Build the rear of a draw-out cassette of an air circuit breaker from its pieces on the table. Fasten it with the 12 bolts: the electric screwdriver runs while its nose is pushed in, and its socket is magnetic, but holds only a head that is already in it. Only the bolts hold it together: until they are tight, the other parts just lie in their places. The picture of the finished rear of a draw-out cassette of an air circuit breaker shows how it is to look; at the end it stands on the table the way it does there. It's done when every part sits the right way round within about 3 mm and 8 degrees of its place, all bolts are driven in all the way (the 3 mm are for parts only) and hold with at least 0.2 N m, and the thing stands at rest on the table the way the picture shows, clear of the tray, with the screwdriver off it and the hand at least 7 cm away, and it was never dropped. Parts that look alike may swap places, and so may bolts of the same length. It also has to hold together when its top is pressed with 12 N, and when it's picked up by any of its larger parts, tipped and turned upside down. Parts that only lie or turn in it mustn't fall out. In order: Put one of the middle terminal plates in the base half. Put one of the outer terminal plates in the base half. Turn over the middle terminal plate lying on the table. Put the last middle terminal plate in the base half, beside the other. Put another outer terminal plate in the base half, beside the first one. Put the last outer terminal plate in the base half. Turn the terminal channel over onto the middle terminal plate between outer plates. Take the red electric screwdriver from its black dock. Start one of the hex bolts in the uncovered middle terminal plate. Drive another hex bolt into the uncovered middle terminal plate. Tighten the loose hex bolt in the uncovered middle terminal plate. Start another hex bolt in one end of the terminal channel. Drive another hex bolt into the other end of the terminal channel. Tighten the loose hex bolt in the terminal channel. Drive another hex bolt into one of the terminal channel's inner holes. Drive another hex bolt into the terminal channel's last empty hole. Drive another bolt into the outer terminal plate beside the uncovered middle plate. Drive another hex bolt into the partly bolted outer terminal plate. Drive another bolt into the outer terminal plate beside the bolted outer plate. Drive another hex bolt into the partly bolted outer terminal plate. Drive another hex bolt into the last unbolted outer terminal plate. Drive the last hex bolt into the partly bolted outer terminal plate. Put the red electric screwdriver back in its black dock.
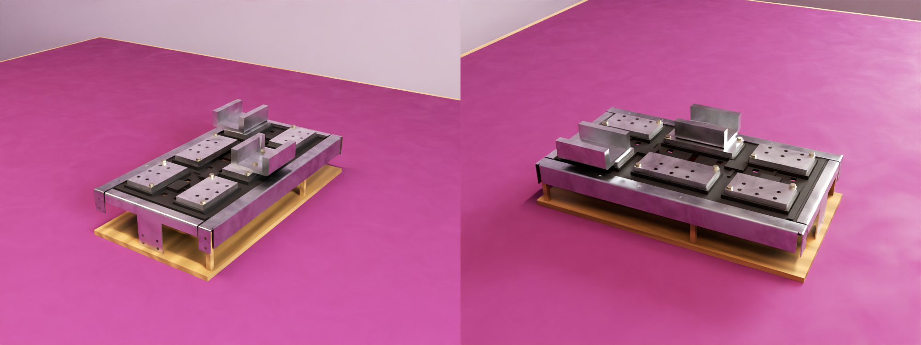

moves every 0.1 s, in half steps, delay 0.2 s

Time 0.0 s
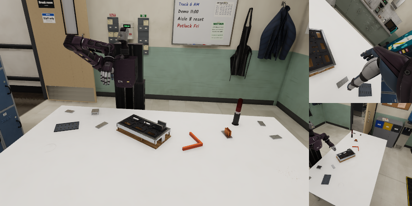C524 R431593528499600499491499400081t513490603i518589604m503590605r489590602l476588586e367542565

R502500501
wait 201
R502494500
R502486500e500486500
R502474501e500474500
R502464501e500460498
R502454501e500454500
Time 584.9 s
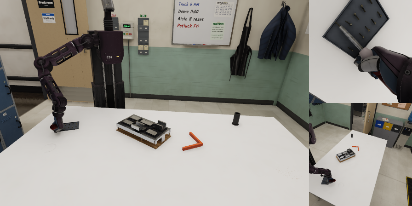C524 R342668496428561468564577502000t530553587i516528562m505527563r493522560l482523560e328574539

R500498498499504513500
R498498500497504513500
R497498503496504511500
R499498504498504509500l498511476
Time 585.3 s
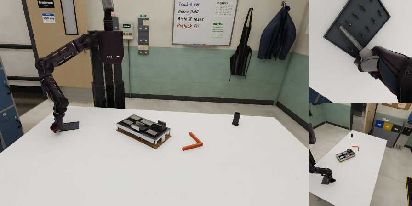C524 R342668496423557471559580501000t531553586i516528562m505526562r493522560l482523560e330576538

R501498504497504507500
R500500502497502505500
R502500500499500502500
R501500498501502506500m500509480
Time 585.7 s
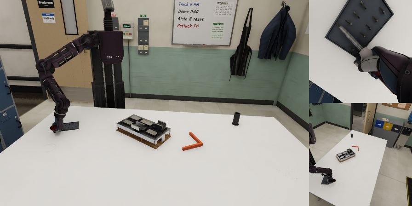C524 R341668496420553473555584500000t531553587i516528562m505526562r493522560l482523560e331577538

R500500498501504512500r498512483
R500498500499506515500
R501496504496504511500i502511483
R499496504496504509500
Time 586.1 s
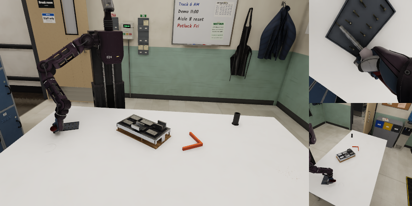C524 R341668496416548475550587500000t531553587i516528562m505526562r493523560l482523560e333579537

R499498506497502507500
R501498504497502507500l499512476
R501498504497502507500
R501498504497502505500m500509481
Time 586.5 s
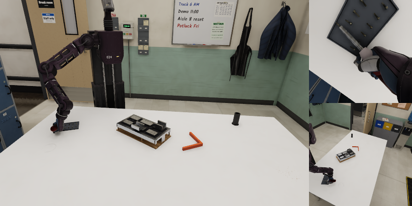C524 R341668496413543477545590499000t531553587i516528562m505526562r493523560l482523560e334581537

Rr499512482
R500500502
hold
hold
Re496516519
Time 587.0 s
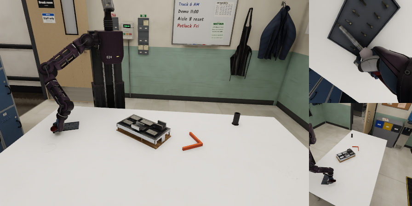C524 R340667497411540478542591498000t531553587i516528562m505526562r493523560l482523560e335582537

hold
Rm499509481
hold
Rr498512482
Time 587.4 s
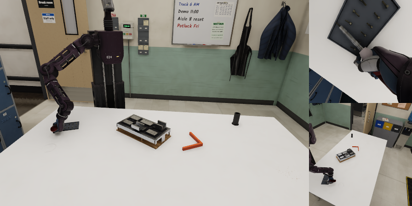C524 R340668497411541478542591498000t531553587i516528562m505526562r493523560l482523560e335584539

Rm500509482
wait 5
Rr499512482
hold
hold
hold
hold
R500496502
R502490500
R501484498
R499476496
R495472495m500510483
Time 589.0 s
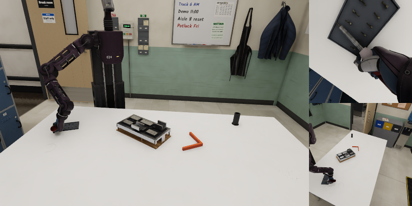C524 R340667497411541478542591498000t531553587i516528563m505526563r493523560l482523560e335583539

R495472497
R497476497
hold
Rl498511476
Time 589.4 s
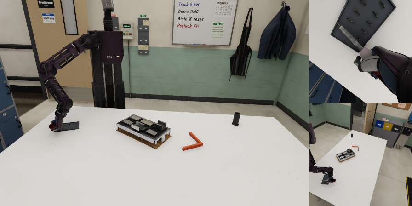C524 R339662496411540477542591497000t531553587i516528563m505527563r493523560l482523560e332580538

hold
hold
hold
hold
Rr498512481
hold
Rm499509482l499512476
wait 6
Rm500509482
Ri501510482
hold
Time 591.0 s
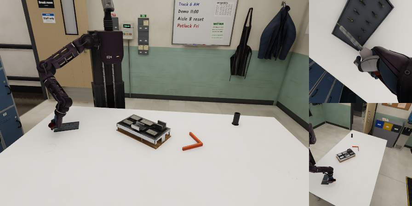C524 R339661495411540477542591497000t531553587i516528563m504527563r493522560l482523560e332579538

Rr499512482
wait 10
Ri502510482
hold
hold
hold
hold
hold
hold
hold
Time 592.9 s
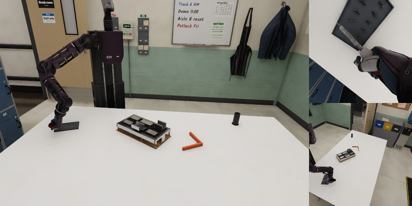C524 R339661495411540477542591497000t531553587i516528562m505527563r493523560l482523560e332579538

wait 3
Rl498511476
hold
hold
Ri501510482
hold
R504496501
R513494503500498498500
R528492504497494495500
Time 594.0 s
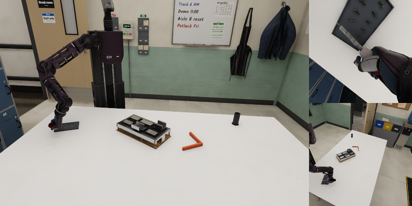C524 R339661495411540477542591497000t531553587i516528563m505527563r493523560l482523560e332579538

R544488504494488493500l499512476
R559484505493484489500m500509482
R575480505493480487500
R588478508492478485500
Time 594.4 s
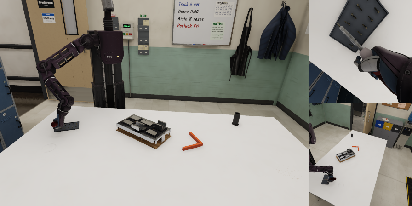C524 R344660496413542473544590497000t531553587i516528563m505527563r493523560l482523560e332579538

R597476510490476484500
R599474509490474484500
R601472509490474484500
R598470507490474484500
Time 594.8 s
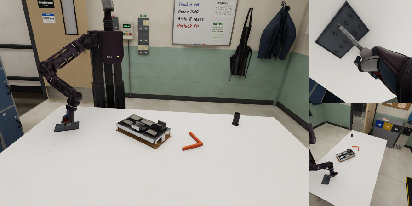C524 R361656496423547458553585499000t531553587i516528563m505527563r493523560l482523560e333580538

R602470507490474482500
R600470507490474482500
R603472509491472481500r498512482
R601474509490472484500
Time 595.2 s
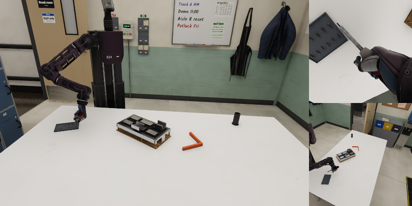C524 R382650497438552441561579504000t531553586i516528563m505527563r493523560l482523560e337584537

R598476507490474484500
R598476507490474484500i502510482
R598476507490474484500
R603476509490472482500
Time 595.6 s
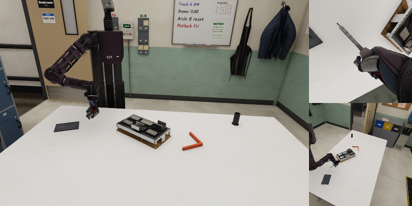C524 R403645499456553427569572511000t531553586i516528563m505527563r493522560l482523560e343590536

R600474507491472481500
R600472505491472481500
R598472506490474484500
R598472506490474484500
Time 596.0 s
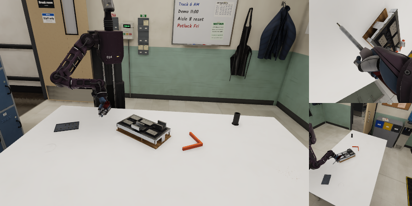C524 R423640500477552417574564520000t531553586i516528562m505527563r493522560l482523560e352595534

R598472507490472484500e549508482
R598474507490472484500
R598474506491472481500
R596476504491474481500
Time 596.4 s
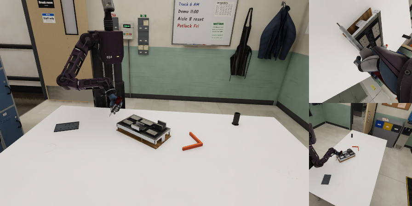C524 R444635501499547412576558530000t531553586i516528562m505527563r493522560l482523560e363598531

R596476506492474483500
R598478507490472484500i501510482
R598478506490472484500
R593476503492474483500
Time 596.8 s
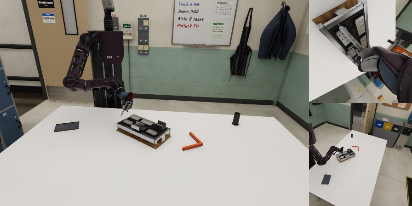C524 R464630502520539410576551540000t531553586i516528562m505527563r493522560l482523560e373599529

R587474502492476483500
R579478502492476485500
R564484503493480489500
R548490505496484491500r499512482l498512477
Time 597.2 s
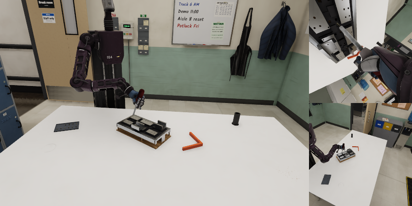C524 R484625502540530413574546550000t531553586i516528563m505527563r493523560l483522560e385598527

R528500506499490494500
R513510503499494496500
R505516503500496498500m500510483
R501520504
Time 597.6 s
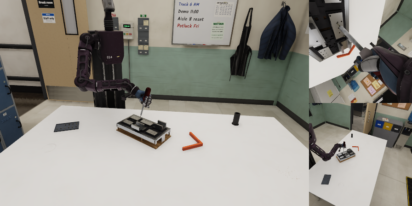C524 R495623503551523417571543556000t531553586i516528563m505527563r493523560l482522560e391597526

R498520500i502510482
R496518501
R496512501
hold
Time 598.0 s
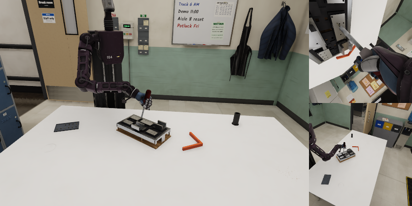C524 R495627503553522418570543557000t531553586i516528563m505527563r493523560l482522560e391598527

R500498502500500502500l499512477
hold
hold
hold
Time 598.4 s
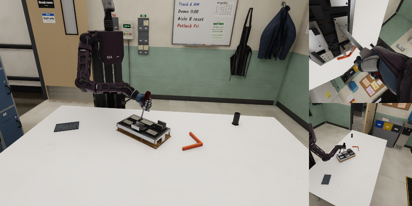C524 R494628503553522418570543557000t531553586i516528563m505527563r493523560l482522560e391599528

hold
hold
hold
hold
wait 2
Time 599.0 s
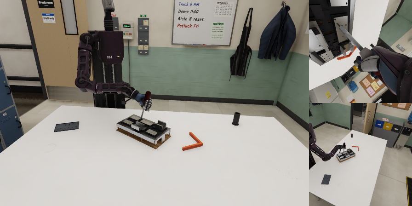C524 R495628503553523418570543557000t531553586i516528563m505527563r493523560l483522560e391599527

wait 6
Rl499512478
hold
hold
R497502505502500500500
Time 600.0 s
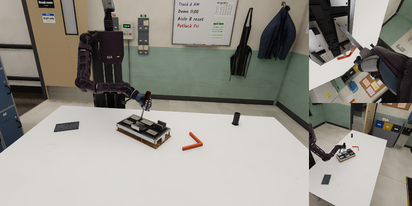C524 R495628503553523418570543557000t531553586i516528563m505527563r493523560l483522560e391599527

R495506505503500497500l498512478
R495508505m499509483
R497504503
R499502504
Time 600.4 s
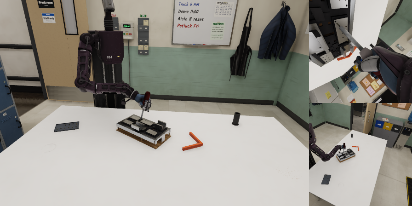C524 R494629503553523419570541558000t531553586i516528563m505527563r493523560l483522560e390599528

R501502504
R501504504
hold
R499502504
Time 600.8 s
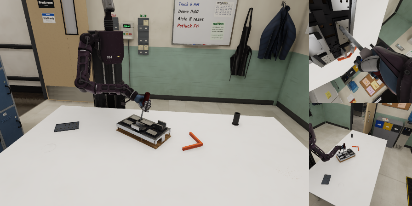C524 R494630503553523418570541558000t531553586i516528563m504527563r493523560l482522560e389600528

hold
R499502502
R500498502m500510483
hold
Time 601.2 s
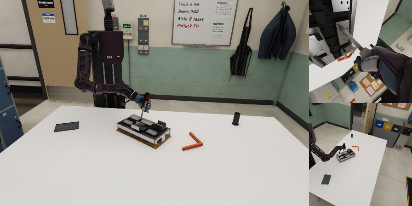C524 R493631503553523419570541558000t531553586i516528563m504527563r493523560l482522560e389600529

hold
hold
hold
hold
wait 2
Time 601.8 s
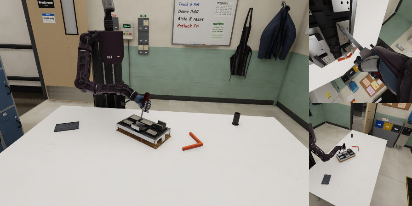C524 R493631503553523419570541558000t531553586i516528563m504527563r493523560l482522560e389600529

hold
hold
hold
Rm500510483
Ri501510481
hold
hold
Rl499512478
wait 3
R502500501
R504500501
R505500503
R505500503
R504500501
R504500501i502510482
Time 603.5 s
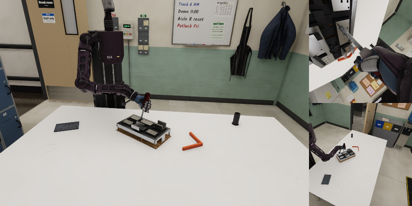C524 R494631503553523419570541558000t531553586i516528562m505527563r493523560l483522560e390600529

R503498503
R495496505501498494500
R486492503500498484500
R478492503501500477500
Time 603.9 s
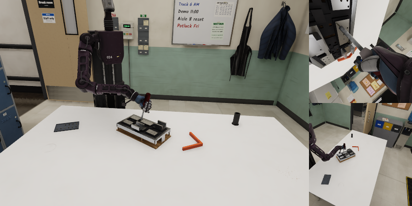C524 R494631503553523419570541558000t531553586i516528562m505527563r493523560l483522560e391600529

R476490502500502475500
R476492502499500478500
R478494503499500478500l498512479
R484496504500500484500m501510483
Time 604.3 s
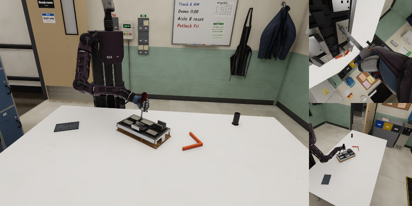C524 R491629503556516419575532558000t531553586i516528562m505527563r493523560l483522560e384604533

R491500504500500490500
hold
R500500502
R500498502502502500500m500510483
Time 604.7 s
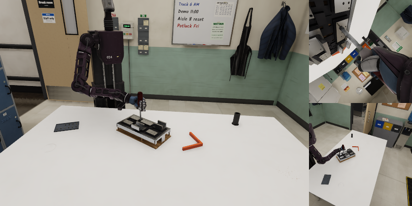C524 R487628503558509419578522558000t531553586i516528562m505527563r493523560l482522560e380607539

R500498502
hold
hold
Rm499510483
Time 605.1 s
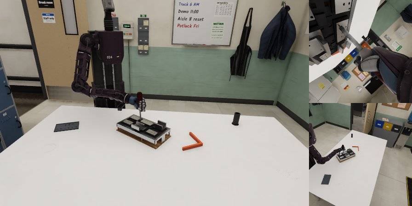C524 R487629503557508419579522558000t531553586i516528562m505527563r493523560l482522560e380608540

hold
Rl499512478
hold
hold
hold
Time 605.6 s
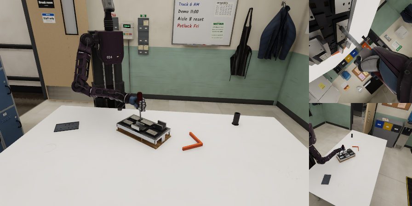C524 R487629503557508419579522558000t531553586i516528562m504527563r493523560l482522560e380608540

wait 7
R502500501r498512481
R502502501
R502502501m500510483
R503502503
hold
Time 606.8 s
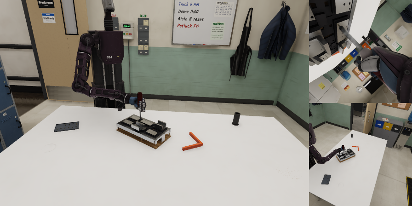C524 R487629503557508419579522558000t531553586i516528562m504527563r493523560l483522560e380608540

R503500505
R501500506l498512478
R499500504
R499498502
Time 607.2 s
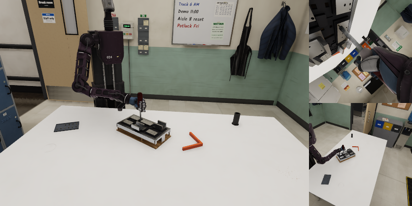C524 R487629503557508419579522558000t531553586i516528562m505527563r493523560l483522560e380608540

R498498500
R498500500
R500500500
Rr499512482
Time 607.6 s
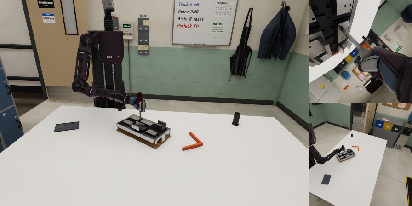C524 R487630503557508419579522558000t531553586i516528562m505527563r493523560l482522560e380608540

R502500501
hold
hold
hold
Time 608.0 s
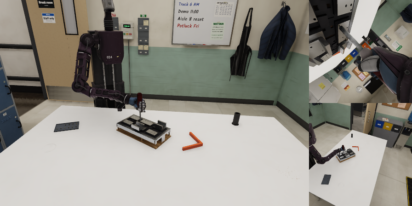C524 R487630503557508419579521558000t531553586i516528562m505527563r493523560l482522560e380608540

hold
hold
R501500504
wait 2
R502502501
R502504501
R502506501
Rm501510483
R503504503
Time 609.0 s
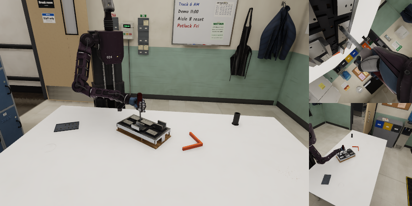C524 R487630503557509419579522558000t531553586i516528562m505527563r493523560l482522560e380608540

hold
R501506504
R499506504500500500500m500510483l499512478
hold
R499504502
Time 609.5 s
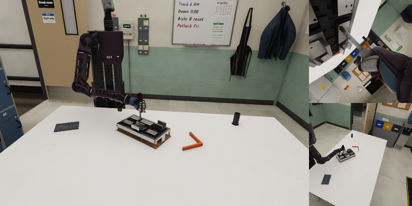C524 R487630503558509419578522558000t531553586i516528562m505527563r493523560l482522560e380608540

R500504502
R500506502
hold
hold
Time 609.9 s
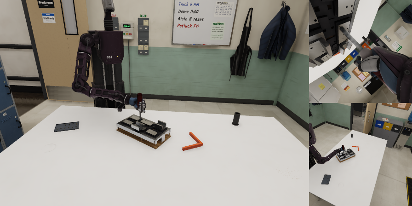C524 R487630503558509419578522558000t531554586i516528562m505527563r493523560l483522560e380608540

Rm499510483
hold
hold
hold
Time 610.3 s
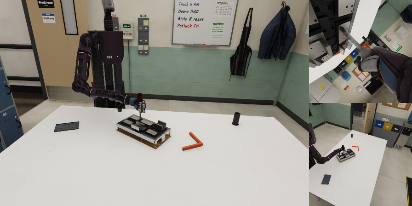C524 R487630503558509419578522558000t531554586i516528562m505527563r493523560l483522560e380608540

hold
R500506500
hold
R502506500i501510482
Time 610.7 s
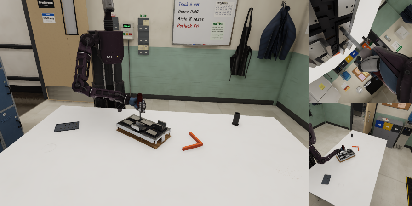C524 R487631503558509419578522558000t531554586i516528562m504527563r493523560l483522560e380608540

Rm500510483
hold
Rl498512478
R500506500
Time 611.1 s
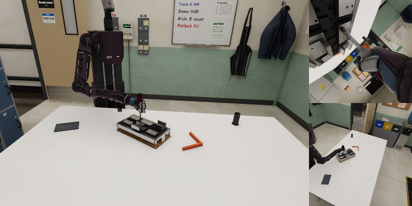C524 R487631503558509419578522558000t531554586i516528562m504527563r493523560l483522560e381608540

hold
Ri502510482
hold
Rm501510483
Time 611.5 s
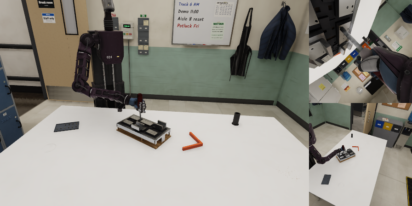C524 R487631503558509419578522558000t531554586i516528562m504527563r493523560l482522560e381608540

hold
Re498500500
hold
Rr499512482
